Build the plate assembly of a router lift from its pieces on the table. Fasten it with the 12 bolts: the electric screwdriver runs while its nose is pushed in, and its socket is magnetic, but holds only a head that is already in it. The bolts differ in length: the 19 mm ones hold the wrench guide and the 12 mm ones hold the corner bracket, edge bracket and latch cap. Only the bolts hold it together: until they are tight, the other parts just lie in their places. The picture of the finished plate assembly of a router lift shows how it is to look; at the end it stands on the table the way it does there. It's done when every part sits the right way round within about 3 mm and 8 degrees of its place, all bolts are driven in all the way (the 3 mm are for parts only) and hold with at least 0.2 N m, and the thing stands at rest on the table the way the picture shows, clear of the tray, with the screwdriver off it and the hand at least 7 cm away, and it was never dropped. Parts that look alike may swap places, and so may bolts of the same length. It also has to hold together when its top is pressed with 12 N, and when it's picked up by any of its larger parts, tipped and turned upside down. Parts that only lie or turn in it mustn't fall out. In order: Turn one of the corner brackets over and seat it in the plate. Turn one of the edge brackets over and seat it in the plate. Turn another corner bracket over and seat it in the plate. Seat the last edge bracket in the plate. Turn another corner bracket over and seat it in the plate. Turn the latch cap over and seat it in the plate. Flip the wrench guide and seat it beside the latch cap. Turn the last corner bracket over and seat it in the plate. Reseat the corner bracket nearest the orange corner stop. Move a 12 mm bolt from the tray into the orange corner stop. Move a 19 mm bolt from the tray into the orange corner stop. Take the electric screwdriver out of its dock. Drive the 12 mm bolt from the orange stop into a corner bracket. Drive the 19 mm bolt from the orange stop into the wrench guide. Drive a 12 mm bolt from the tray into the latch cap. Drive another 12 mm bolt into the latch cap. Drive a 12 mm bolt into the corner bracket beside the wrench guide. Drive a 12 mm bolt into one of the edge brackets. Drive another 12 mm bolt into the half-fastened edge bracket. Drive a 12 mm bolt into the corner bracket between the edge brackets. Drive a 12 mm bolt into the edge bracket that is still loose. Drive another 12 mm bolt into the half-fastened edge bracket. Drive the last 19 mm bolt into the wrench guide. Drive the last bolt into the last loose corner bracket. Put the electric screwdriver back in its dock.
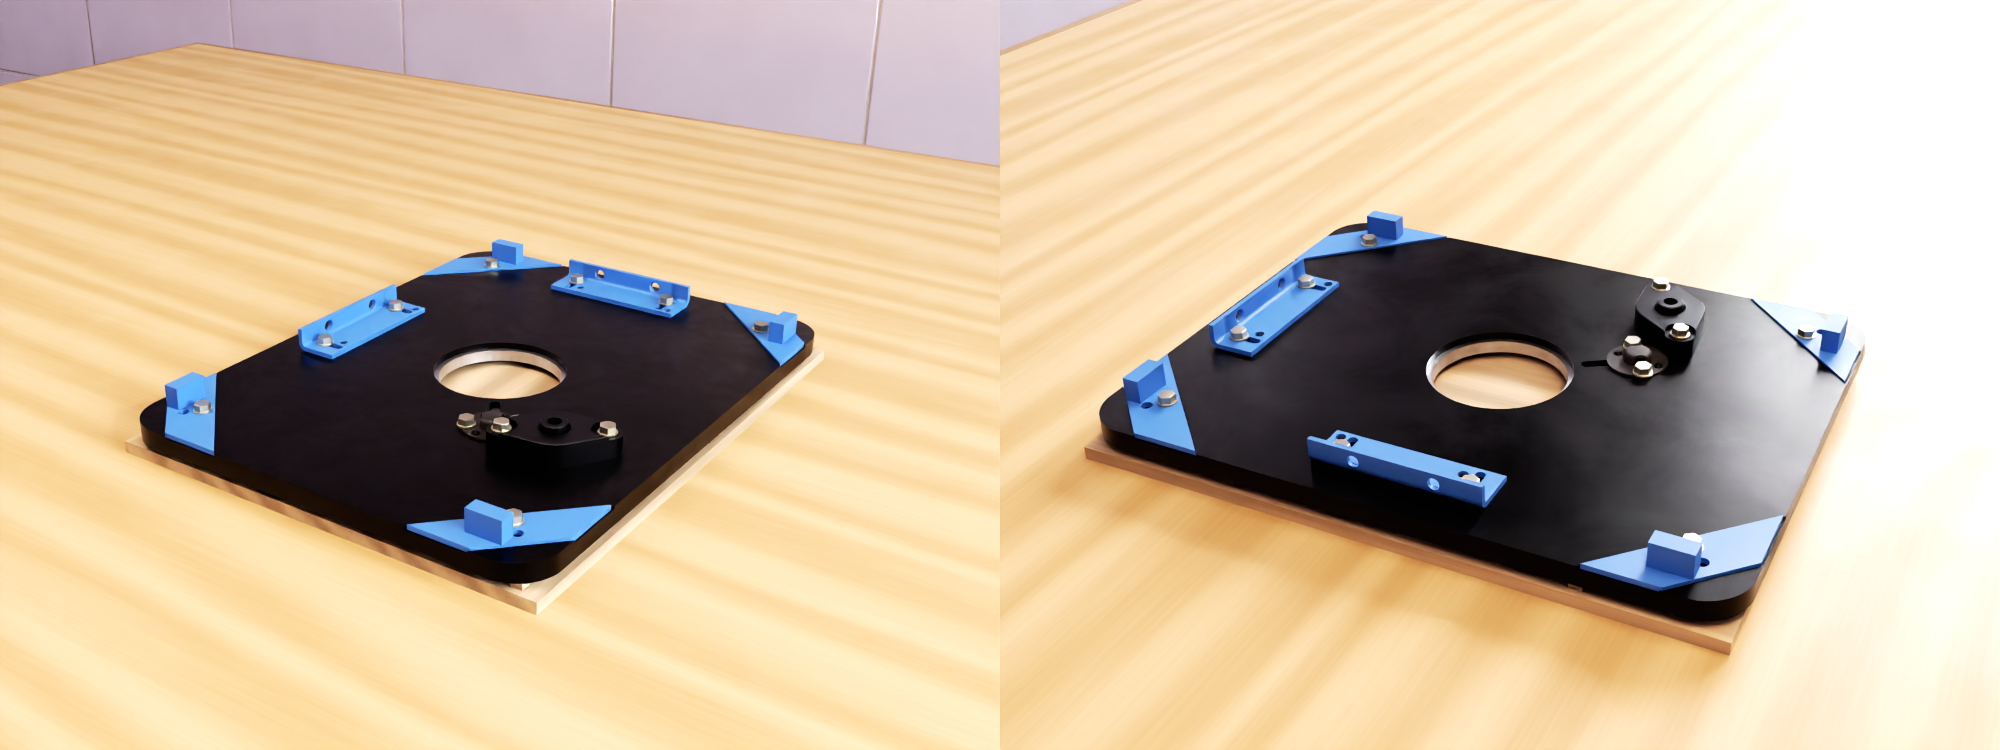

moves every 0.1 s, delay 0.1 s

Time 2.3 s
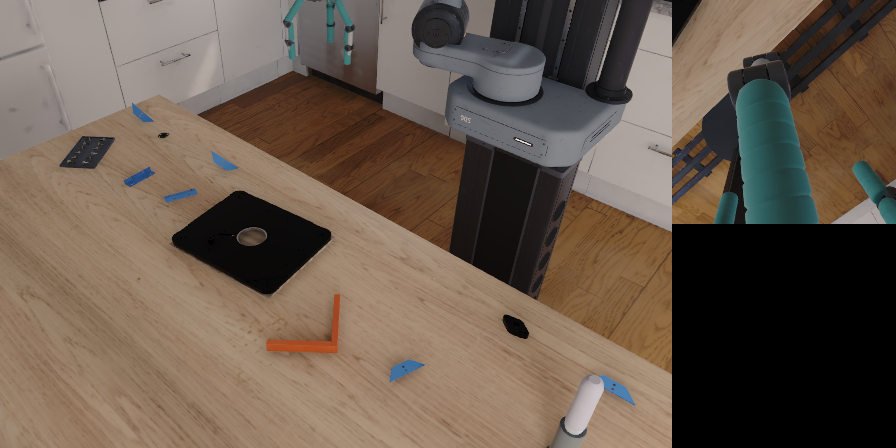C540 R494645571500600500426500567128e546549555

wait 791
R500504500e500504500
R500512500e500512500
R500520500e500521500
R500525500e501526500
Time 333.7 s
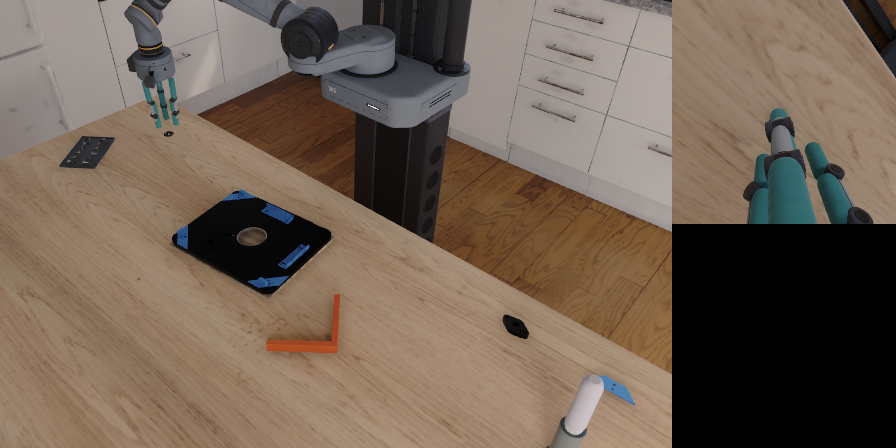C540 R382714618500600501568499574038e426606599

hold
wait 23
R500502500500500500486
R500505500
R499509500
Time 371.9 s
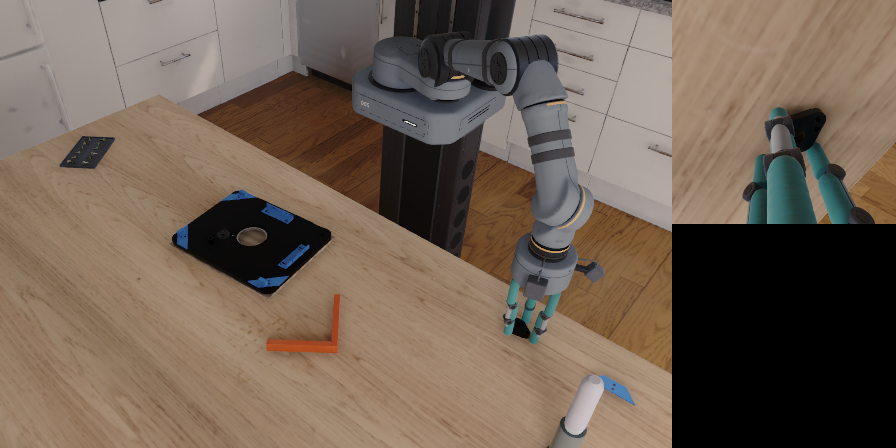C540 R590721435499600500443499582040e579609479

R500498500
R500499500
hold
hold
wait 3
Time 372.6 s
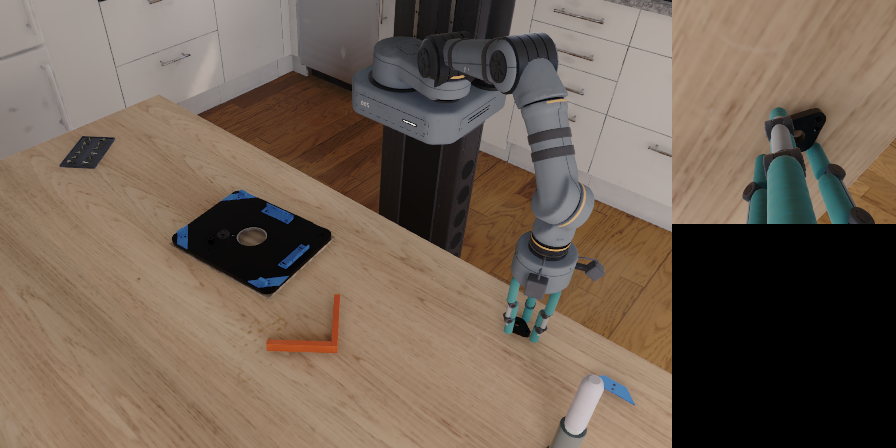C540 R590720435499600500443499582040e579609479

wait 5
R500499500499500499500
R501498499499499496500
R502496499498496492500
R502494499497493486500
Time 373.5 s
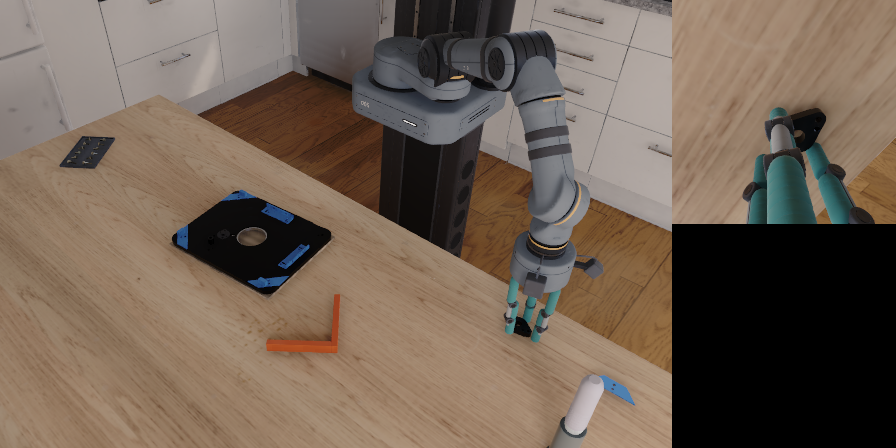C540 R591719435505600498441504581040e576606479

R503492499495491481500
R502492498493489478500
R502492496491489477500
R502492495490489476500
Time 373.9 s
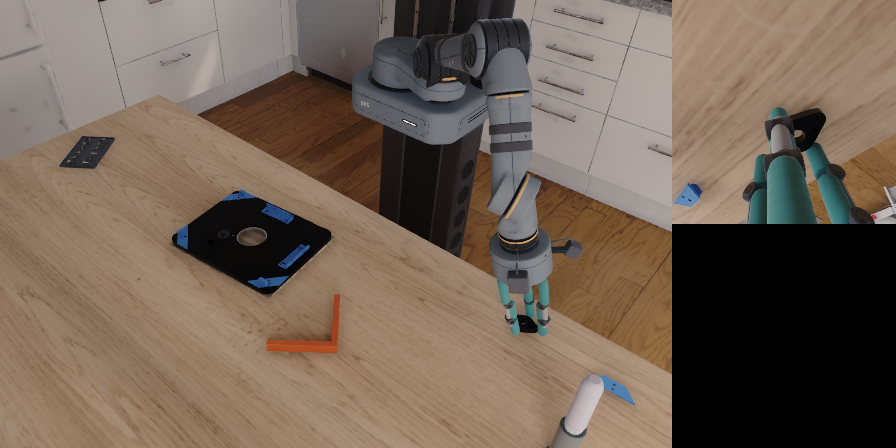C540 R592717435531595493435527571040e567602478

R502492496489490477500
R502492496488490477500
R502493496487491477500
R502494495486492477500
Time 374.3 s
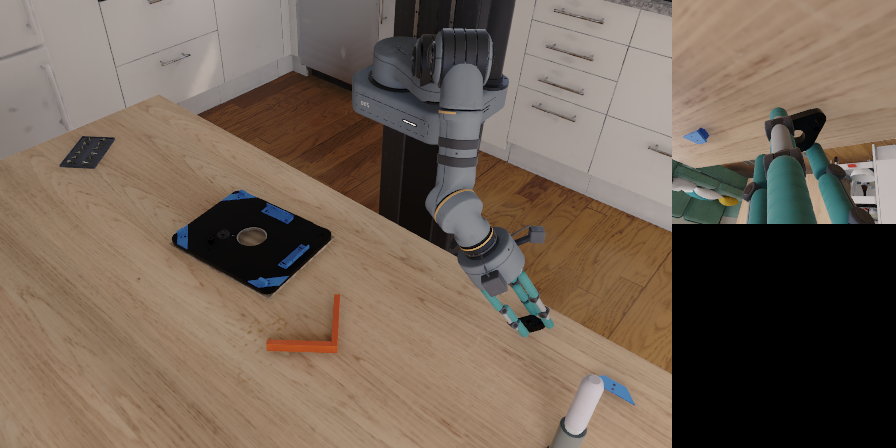C540 R594714433565575484441562551040e549608474

R502495495486492478500
R502495496485493478500
R502496496484494478500
R501499497484495477500
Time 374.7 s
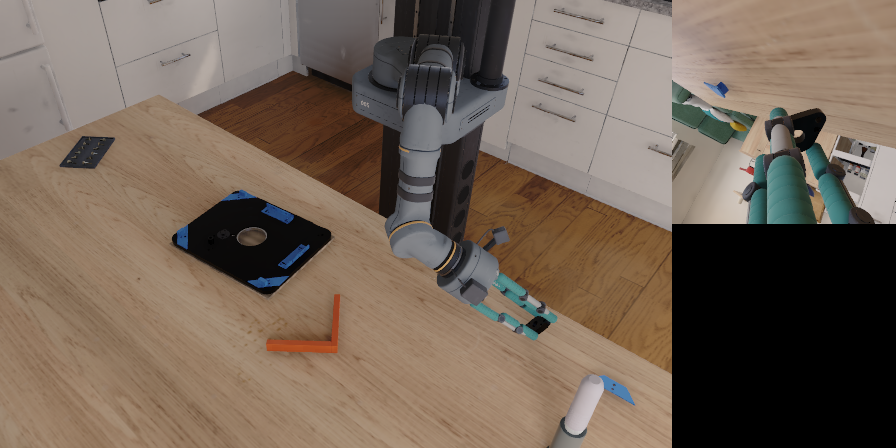C540 R595712431584550480457584532040e540619471

R501501498484496478500
R501503498484497480500
R502504498486498483500
R500505499491500489500
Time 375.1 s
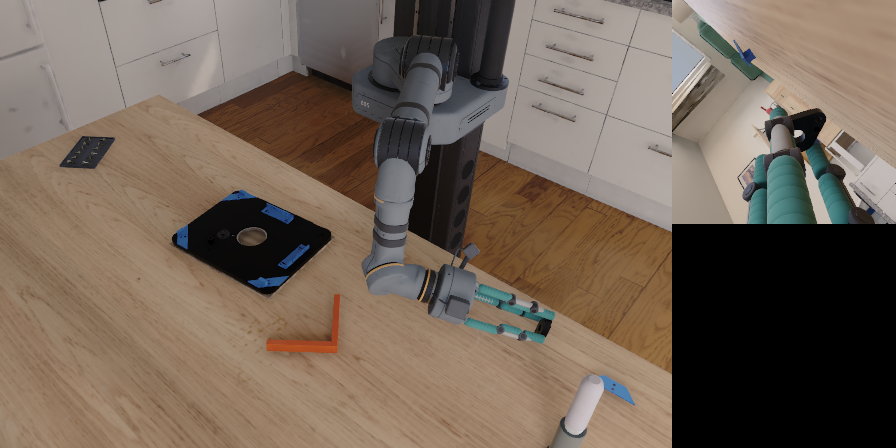C540 R595713430596515478487599506040e530648470

R498506500495501496500
R495506501499500503500
R492506501501500507500
R490507502502500509500
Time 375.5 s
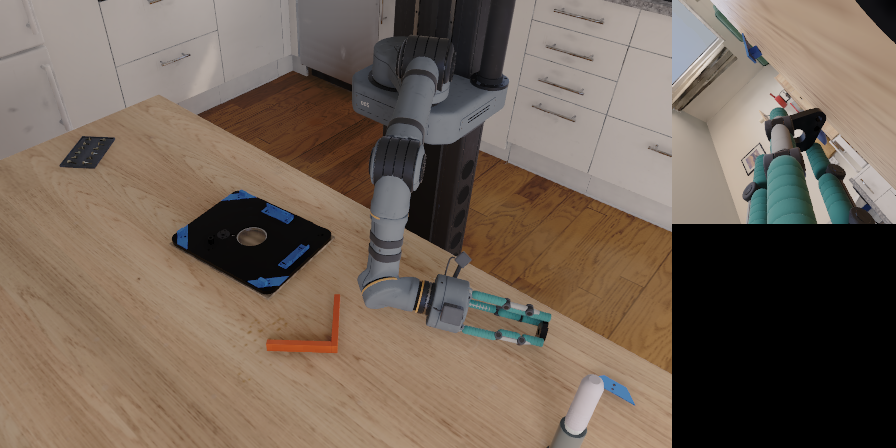C540 R594715430597513477488599503040e530652470

R490511502502500509500
R492512503503500510500e500486502
R495511503503500509500
R500506502502499507500
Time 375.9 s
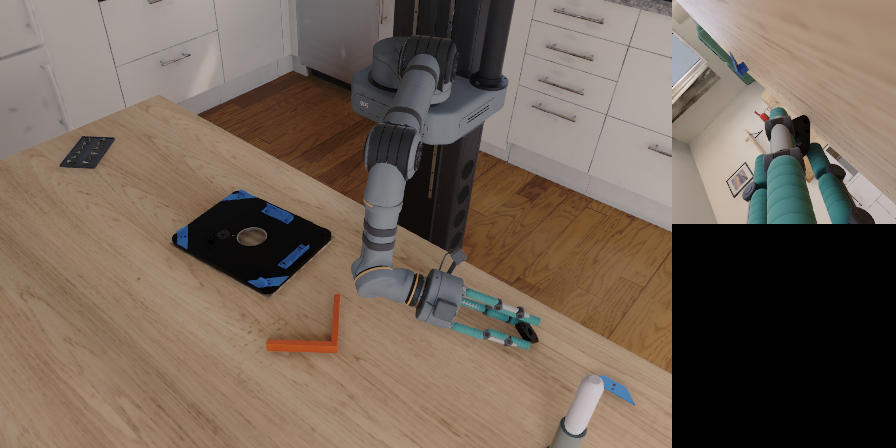C540 R589718431594527477474596506040e528644471

R500504501501499505516
hold
hold
hold
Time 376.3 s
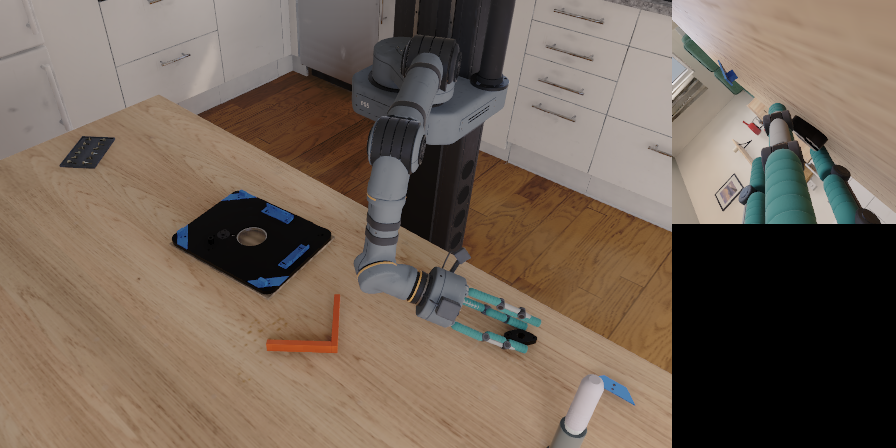C540 R589719431593531478470595507056e529642470

hold
hold
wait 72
R500498500
R500495500
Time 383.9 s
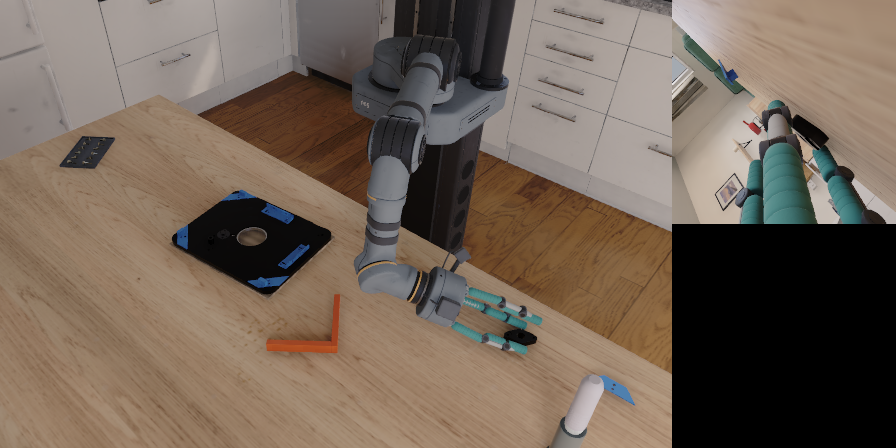C540 R589719431593531478470595507056e529642470

R500490500501500501500
R501486500502500502508
R500484500505500505500
R500484501508499509500
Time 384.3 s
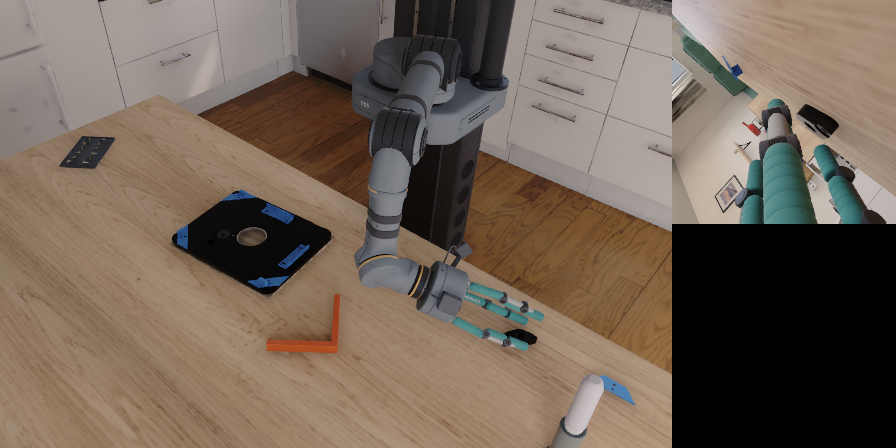C540 R590714431592534478468594509060e530634470

R500486501511499512500
R502488501514499515500
R502491500515500518500
R501494500515500519500
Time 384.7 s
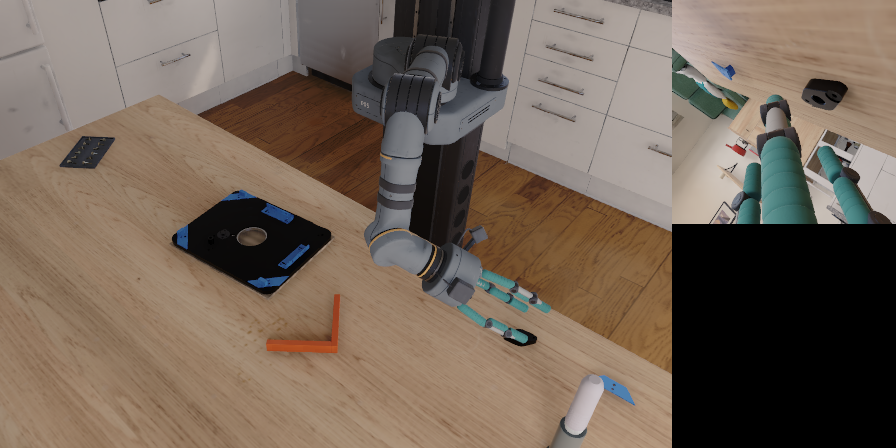C540 R590709431583554487450583525064e537616472

R500497500514501520500
R499499499513503521500
R500500499511504522500
R500501500509505522500
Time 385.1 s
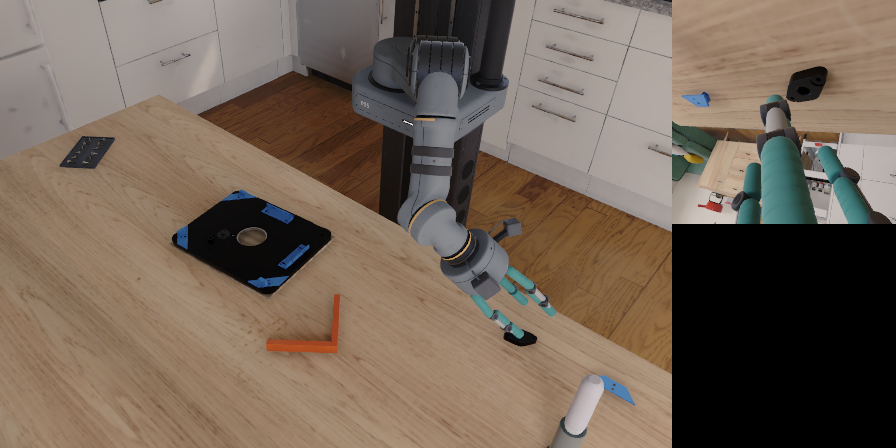C540 R589707431563578498430558541064e548606474

R500503500507506523500
R499505500506506523500
R500507500504507523500
R499508499502508523500
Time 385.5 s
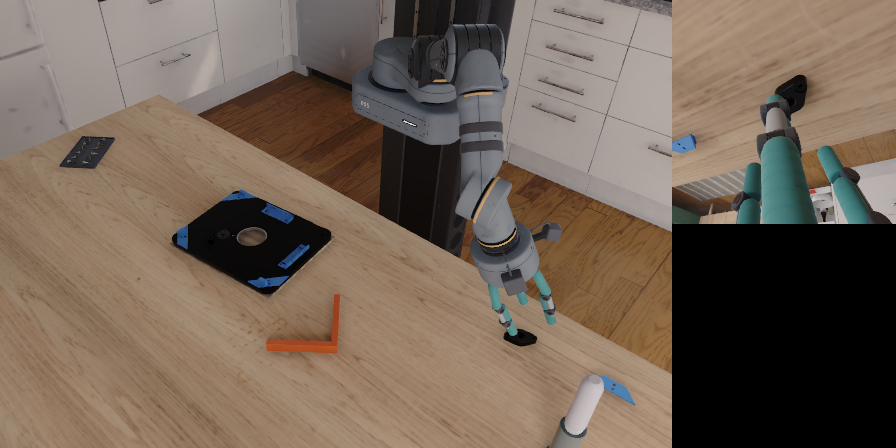C540 R589708431538593502420531551064e558603476

R500509500500507521500
R499509500499506518500
R499507500499504514500
R499505500500503509500
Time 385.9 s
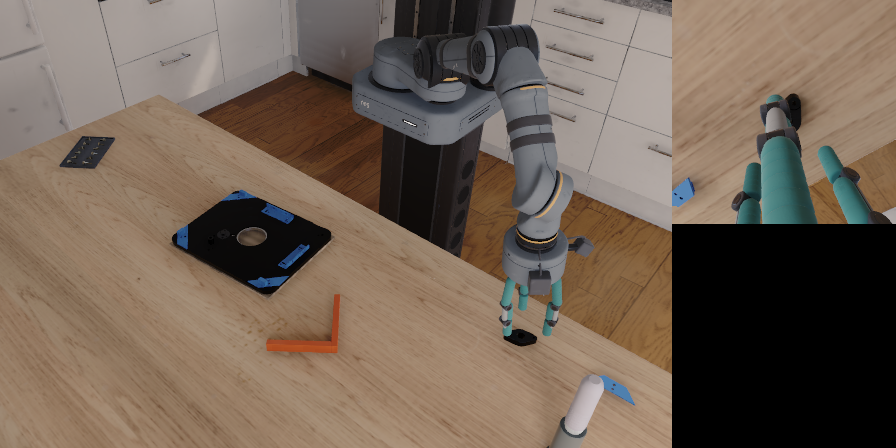C540 R588712430506600500420505560064e574606478

R499503501500502505500
hold
hold
hold
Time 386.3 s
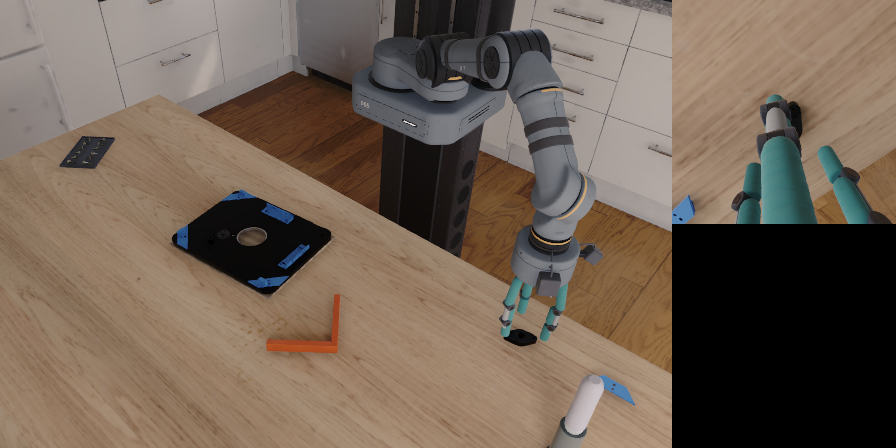C540 R588713430500600500422500562064e576607478

hold
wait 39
R500501500500500500486
R501503501
R502506501
